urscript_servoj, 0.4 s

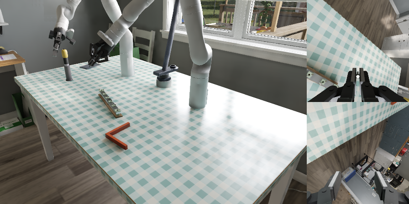R joints -28 23 9 115 -70 63 -111, 534 -354 1019, 53 60 -60, -1 71 71, 59. L joints 66 17 24 118 -1 5 -77, 460 -47 1003, 54 -39 -74, 34 -70 62, 5. Camera 981 1032 1339, -59 -68 -44, -76 65 -1
servoj([-0.4817, 0.3930, 0.1528, 2.0124, -1.2168, 1.0933, -1.9368]) # right
rq_move(80) # right
servoj([1.1567, 0.2945, 0.4152, 2.0611, -0.0256, 0.0826, -1.3475]) # left
rq_move(240) # left

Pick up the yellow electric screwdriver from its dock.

servoj([-0.4786, 0.3478, 0.1600, 1.9346, -1.0451, 1.0842, -1.7290]) # right
servoj([0.7709, 0.2603, 0.1181, 2.1053, 0.0921, 0.2312, -1.0201]) # left
rq_move(254) # left
